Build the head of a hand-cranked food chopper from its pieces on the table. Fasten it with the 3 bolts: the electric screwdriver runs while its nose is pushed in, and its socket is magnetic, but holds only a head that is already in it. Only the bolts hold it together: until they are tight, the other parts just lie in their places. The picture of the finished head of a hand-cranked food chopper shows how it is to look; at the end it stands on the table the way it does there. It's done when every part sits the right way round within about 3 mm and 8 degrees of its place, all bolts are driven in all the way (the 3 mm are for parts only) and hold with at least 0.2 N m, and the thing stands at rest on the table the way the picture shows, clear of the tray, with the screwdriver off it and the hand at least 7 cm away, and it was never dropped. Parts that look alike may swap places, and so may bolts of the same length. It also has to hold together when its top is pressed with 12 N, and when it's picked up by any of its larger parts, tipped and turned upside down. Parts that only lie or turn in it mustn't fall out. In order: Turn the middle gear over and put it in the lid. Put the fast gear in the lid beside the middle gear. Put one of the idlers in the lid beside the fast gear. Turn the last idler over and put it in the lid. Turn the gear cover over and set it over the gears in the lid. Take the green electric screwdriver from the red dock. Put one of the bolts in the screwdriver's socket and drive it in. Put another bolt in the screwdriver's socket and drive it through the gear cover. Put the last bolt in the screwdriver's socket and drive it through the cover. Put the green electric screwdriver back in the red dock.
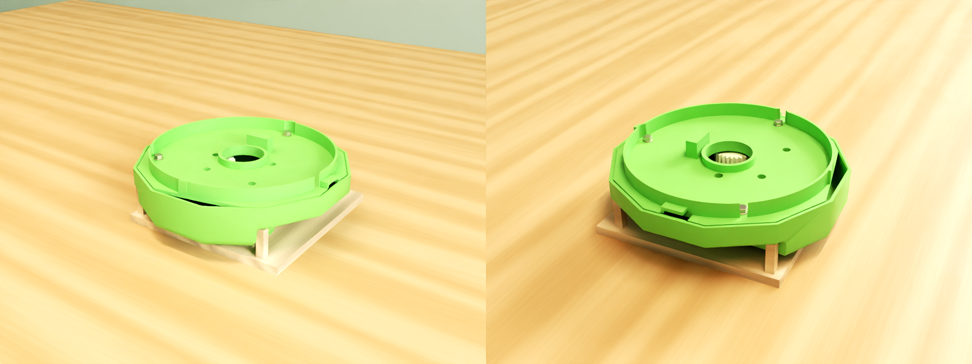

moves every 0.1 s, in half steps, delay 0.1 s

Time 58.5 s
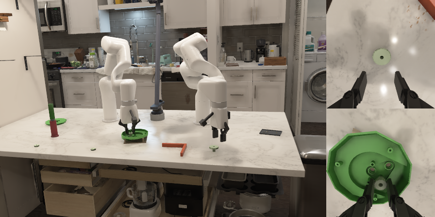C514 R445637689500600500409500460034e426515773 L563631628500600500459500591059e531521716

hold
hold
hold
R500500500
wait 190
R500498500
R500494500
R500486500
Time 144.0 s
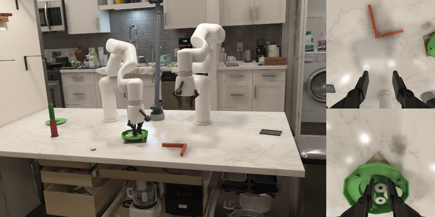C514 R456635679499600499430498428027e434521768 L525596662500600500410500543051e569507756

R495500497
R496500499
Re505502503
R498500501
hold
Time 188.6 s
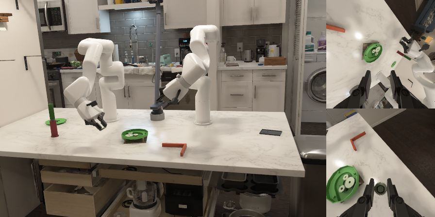C514 R416612657571554455433533434027e402515761 L488588657421556524439429466042e555507738

R537444514504524443500 L437488491542482538503
R539442512504520441500 L439484491543484540500
R539444512506516440500 L437484491545486541500e445526445
R537444512507514440500 L437486491545490539500
R537446514509510439500 L438488495539494534495
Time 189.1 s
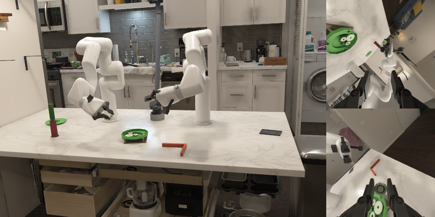C514 R424599659581521445447565446027e399513766 L474585655407522528465432436045e542513725

R541448513507506440500 L441490498531494528500
R540450507506504442500 L443492504525496522500
R542458500505500453500 L450496506517498514506
R544466494504500463500 L462496507
R540474488503500476500 L473498508503500503500
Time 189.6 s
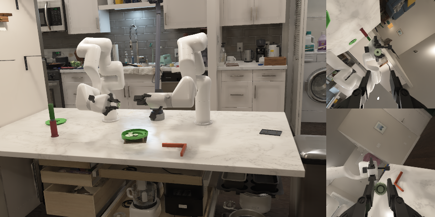C514 R436586660580486442481586452027e400514764 L460583656404501528477441423040e536517720

R534484488502500487500 L485498504
R523490487500500494500 L492502502
R518496491
R507500494
hold
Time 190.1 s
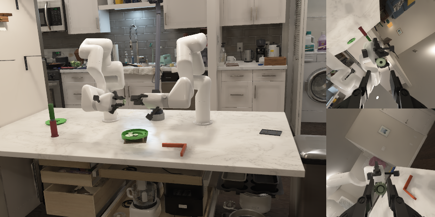C514 R440584658580482442485587453027e401514762 L458583656404500528477441423040e536517720

hold
hold
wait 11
L496500501
L492500500500500500503
L482500503500500500503
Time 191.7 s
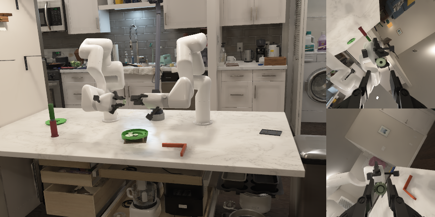C514 R441584658580483442485587453027e401514762 L457583656404500528477441423040e536517720

L474502505500500500497
L467502508500502500500
L467502508501502502500
L471500508
L477502507
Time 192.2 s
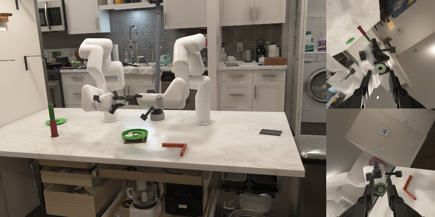C514 R441584658580483442485587453027e401514762 L450584658404499529477441423037e533518720

L486498502
hold
L498500501
hold
hold
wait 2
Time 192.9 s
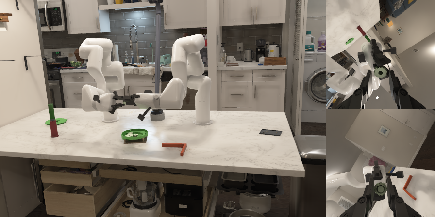C514 R441584658580483442485587453027e401514762 L448583658404499529477441423037e533518720

hold
hold
L500500500500500500482
hold
hold
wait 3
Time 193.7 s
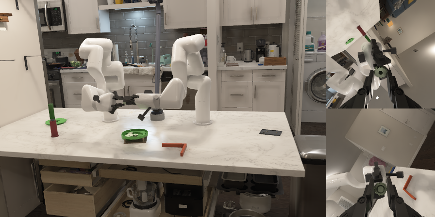C514 R441584658580483442485587453027e401514762 L448583658404499529477441423027e533518720

hold
hold
L500500500500500500490
hold
hold
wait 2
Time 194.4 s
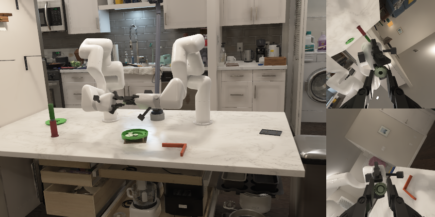C514 R441584658580483442485587453027e401514762 L448583658404499529477441423027e533518720

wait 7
R498500501500500500515
R498500501500500500510
hold
hold
hold
hold
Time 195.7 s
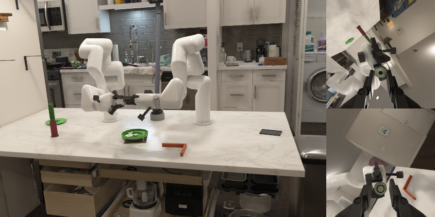C514 R440584658580483442485587453037e401514762 L448583658404499529477441423027e533518720

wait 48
R498500501 L502500499
R495502504 L506500498
R486504510 L512502497
R476506517 L516502497498500499500
R464506525502500499500 L518506499492500494500
R451504533506498500500 L520512505485502490500
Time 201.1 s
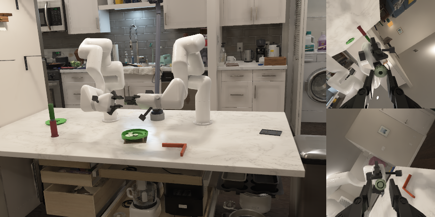C514 R437585660580483442485587453037e399514764 L451584658404500529477440423027e534517720

R440502536513498500505 L518522511475504486500
R428498538522498498500 L511532522465504479500
R422496539532498497503 L504538528457506473500
R414488542541496498500 L497544534452510470500
R410484541546496499500 L499546534451512468500
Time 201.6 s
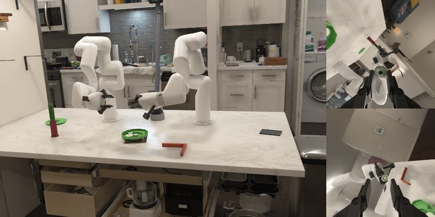C514 R420585670580493440487594470042e395509775 L453591663407524529463426444027e538513728

R406484542549500498500 L498542536451516468500
R409488545549502498503 L497540534454516470500
R408490550550504500500 L497542534456518469500
R409492551550504500505 L497544534458522469500
R408492556549506498500 L497544538456526465500
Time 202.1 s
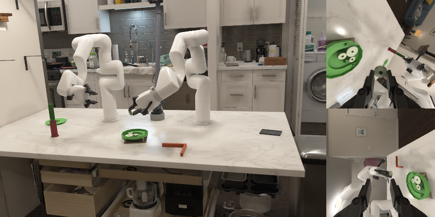C514 R396582682579516441489599513046e393507791 L453603671422558524437424483027e542510736

R410494557552508500500 L499548538458528464500
R415494558550512500500 L497546538460532464500
R415490558548514501503 L500548535462534463500
R415492564548516501500e499502534 L498544536467534464500
R417492566548516501500 L502544535471534465500
